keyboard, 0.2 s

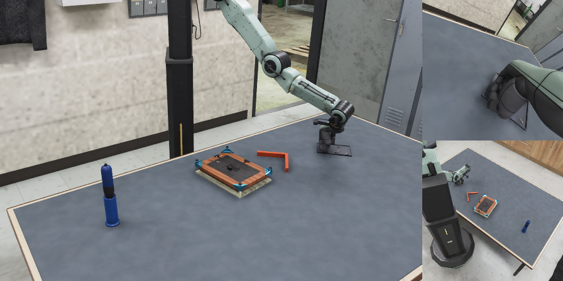R 505 836 1592, -6 100 -6, 9 7 99, 0, tips 22 48 129, 25 64 130, 8 52 83, -14 50 73. Base. Camera 836, 0 44 90, 100 -1 0

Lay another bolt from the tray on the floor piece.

> r5 s1
